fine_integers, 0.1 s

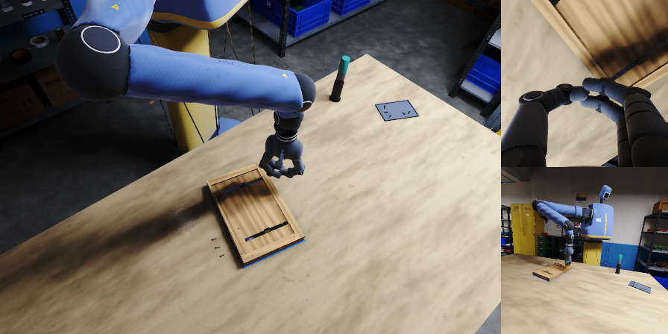R 541 -453 81, 0 0 -100, -99 -14 0, 0, tips 0 -5 157, 15 6 159, -15 4 159. Base. Camera 732 -1055 954, -27 53 -80, 89 45 1
54144,-45298,8091,23766,-20545,-8,0,0,-538,15694,1517,579,15950,-1517,364,15866,0,0,0

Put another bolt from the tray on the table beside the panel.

52048,-49889,7835,24038,-20235,-28,0,0,-384,15604,1517,360,15831,-1517,201,15760,2,1,1
